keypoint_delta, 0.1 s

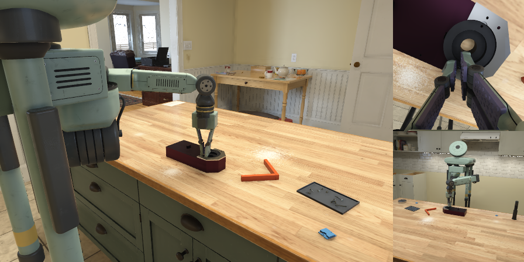R 28 388 925, 0 100 0, 96 0 -27, 6. Base. Camera 1222, 0 32 95, 100 1 0

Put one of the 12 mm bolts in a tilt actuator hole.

R500500500506500498495500501 B500500500
